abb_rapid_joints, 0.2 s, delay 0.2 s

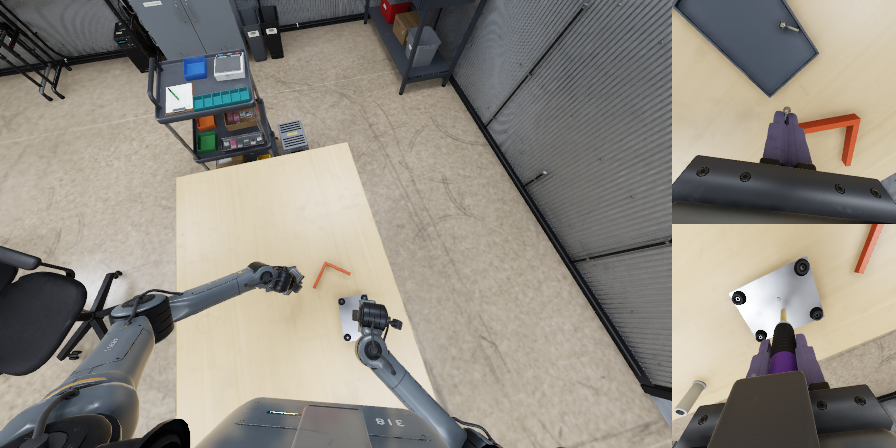R joints -20 13 -47 109 52 -83 -95, 208 -94 198, -1 0 -100, 100 0 -1, 29. L joints 25 36 -80 79 -33 -35 -24, 318 172 79, 9 -13 -99, 78 -61 14, 3. Torso joints 709. Base. Camera 216 4 1056, 36 2 -93, 7 -100 0
T_ROB_R: MoveAbsJ [-19.9,12.9,-46.6,108.6,52.3,-83.0,-94.6], vmax, fine, tool0;
T_ROB_R: g_MoveTo 29.4;
T_ROB_L: MoveAbsJ [24.9,35.6,-79.9,79.2,-33.0,-34.7,-23.6], vmax, fine, tool0;
T_ROB_L: g_MoveTo 2.9;
Set_torso [708.7];
Set_base [0.0,0.0,0.0];

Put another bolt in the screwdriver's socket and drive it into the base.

T_ROB_R: MoveAbsJ [-20.4,12.4,-46.1,107.9,52.0,-82.0,-94.7], vmax, fine, tool0;
T_ROB_R: g_MoveTo 0.0;
T_ROB_L: MoveAbsJ [27.6,34.9,-98.3,85.3,-7.2,-29.2,-63.1], vmax, fine, tool0;
T_ROB_L: g_MoveTo 0.0;
Set_base [-0.1,-0.1,0.0];
